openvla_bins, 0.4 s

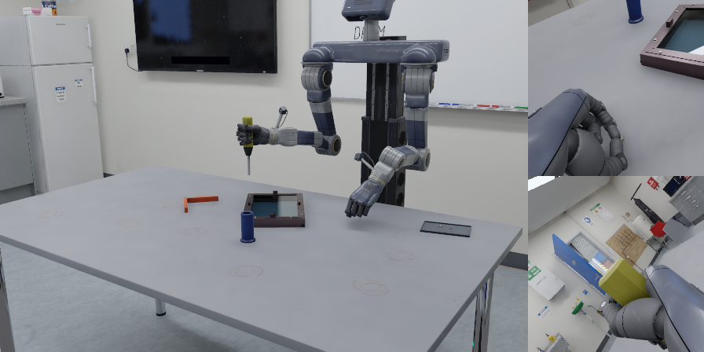R -80 -153 1929, -35 17 -92, -92 -22 31, 0, tips 36 65 102, 20 35 71, 5 34 71, -8 29 68, -21 29 65. L 294 138 1826, -24 86 45, 63 -22 75, 0, tips 18 -39 106, 19 -51 108, 7 -45 63, -10 -42 56, -22 -41 51. Base. Camera 602, -2 -97 -24

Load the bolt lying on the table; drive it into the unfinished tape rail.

128 128 128 128 128 128 0 128 128 128 127 129 128 128 128 128 128 128 128 128 128 128 128 128 128 128 128 128 0 128 128 128 128 128 128 128 128 128 128 128 128 128 128 128 128 128 128
